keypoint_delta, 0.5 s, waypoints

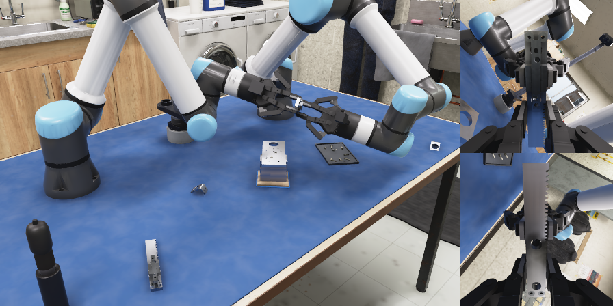R 167 377 1087, 92 26 -31, 37 -84 40, 22. L 208 407 1113, -92 -26 30, 37 -84 41, 23. Camera 592, -1 44 90, 100 1 0

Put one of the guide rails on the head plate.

R500500500508482509492519491 L500500500505488506495511495
